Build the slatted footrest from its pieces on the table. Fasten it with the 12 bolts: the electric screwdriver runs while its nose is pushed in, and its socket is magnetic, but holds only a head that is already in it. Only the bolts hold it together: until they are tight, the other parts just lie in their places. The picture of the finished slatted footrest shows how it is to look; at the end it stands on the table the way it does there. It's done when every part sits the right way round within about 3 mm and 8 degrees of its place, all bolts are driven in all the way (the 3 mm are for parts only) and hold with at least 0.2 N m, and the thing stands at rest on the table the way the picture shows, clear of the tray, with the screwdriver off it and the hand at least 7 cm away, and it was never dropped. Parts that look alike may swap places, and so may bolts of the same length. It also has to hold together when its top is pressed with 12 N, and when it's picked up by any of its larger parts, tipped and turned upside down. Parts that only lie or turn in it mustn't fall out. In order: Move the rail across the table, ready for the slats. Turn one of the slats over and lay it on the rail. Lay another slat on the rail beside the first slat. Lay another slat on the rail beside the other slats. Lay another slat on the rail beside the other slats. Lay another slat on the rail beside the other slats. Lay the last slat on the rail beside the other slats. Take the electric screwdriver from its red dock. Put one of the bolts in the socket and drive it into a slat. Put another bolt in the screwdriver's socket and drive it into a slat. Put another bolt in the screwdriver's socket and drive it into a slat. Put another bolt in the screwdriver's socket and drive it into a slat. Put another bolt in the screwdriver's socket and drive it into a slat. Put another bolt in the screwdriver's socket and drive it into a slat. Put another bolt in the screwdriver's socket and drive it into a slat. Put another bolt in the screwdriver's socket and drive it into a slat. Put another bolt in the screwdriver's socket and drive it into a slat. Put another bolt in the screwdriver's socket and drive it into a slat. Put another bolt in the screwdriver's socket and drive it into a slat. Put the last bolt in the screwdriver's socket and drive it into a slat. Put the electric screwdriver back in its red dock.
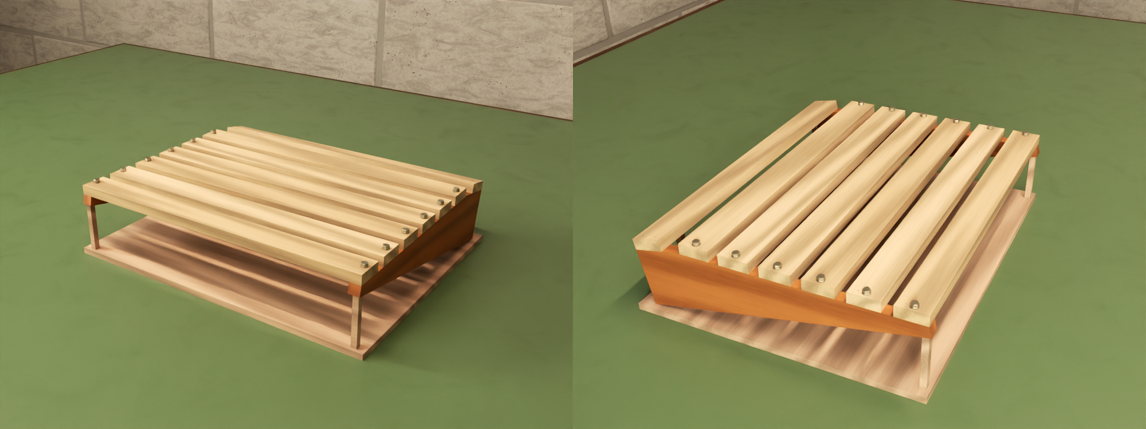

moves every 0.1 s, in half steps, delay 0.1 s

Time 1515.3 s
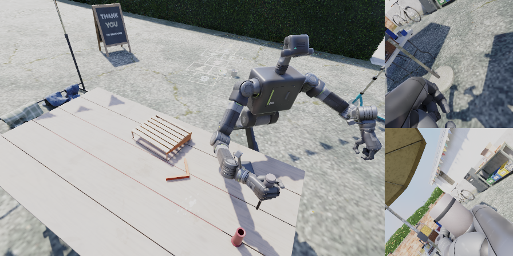C541 R590663351598491484483490402000t535563603i520536570m506534570r491530566l479529564e549699456 L723684419502600499477502597005t517467606i518438608m506456574r490460566l479461559e754673502

R429502420500534502500i501510486
R437504424500534502500m500509490
R446506435500530502500
R459506449500524502500
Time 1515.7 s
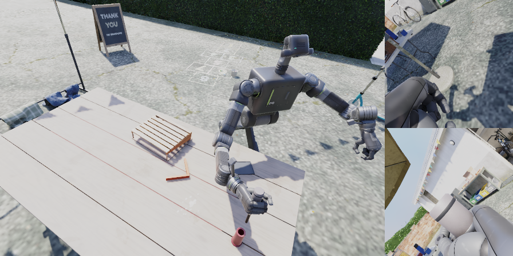C541 R576665335593491464463489408000t535563603i520536570m506535570r491530566l479529564e551694449 L723684419502600499477502597005t517467606i518438608m506456574r490460566l479461559e754673502

R472508464501518502500
R488508481
R496504493
R502500500500502502500
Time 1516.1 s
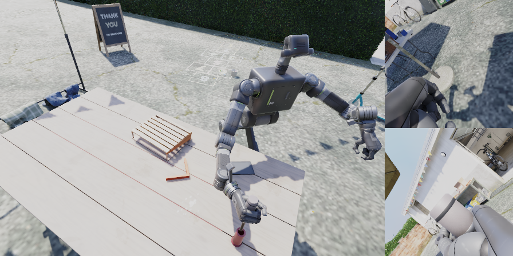C541 R572667329590492456456490411000t535563603i520536570m506535570r491530566l479529564e553693447 L723684419502600499477502597005t517467606i518438608m506456574r490460566l479461559e754673502

hold
R503494505501500502500
hold
hold
